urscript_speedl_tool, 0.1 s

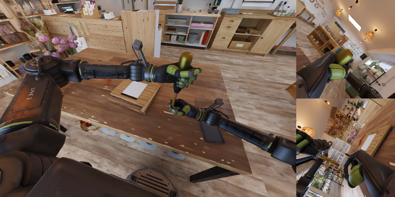R 99 371 281, -89 -19 -42, -43 0 90, 0, tips 18 41 107, 20 51 108, 7 45 62, -10 43 56, -22 42 51. L 138 173 228, 49 -7 -87, -86 15 -49, 0, tips 36 -63 102, 19 -35 72, 6 -34 71, -8 -29 67, -21 -28 66. Base. Head 17 47. Camera 547, 0 73 68, 100 0 0

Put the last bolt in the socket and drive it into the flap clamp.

speedl(in_tool([0.000, 0.000, 0.000, 0.00, 0.00, 0.00]), a=5) # right
rq_move(255) # right
set_thumb([0.000, 0.000, 0.000]) # right
set_index([0.000, 0.000, 0.000]) # right
set_middle([0.000, 0.000, 0.000]) # right
set_ring([0.000, 0.000, 0.000]) # right
set_little([0.000, 0.000, 0.000]) # right
speedl(in_tool([0.040, -0.005, 0.003, 0.00, 0.00, 0.00]), a=5) # left
rq_move(254) # left
set_thumb([0.000, 0.000, 0.000]) # left
set_index([0.000, 0.000, 0.000]) # left
set_middle([0.000, 0.000, 0.000]) # left
set_ring([-0.004, 0.009, -0.009]) # left
set_little([0.000, 0.000, 0.000]) # left
set_base([0.000, 0.000, 0.00])
set_head([0.00, 0.00])
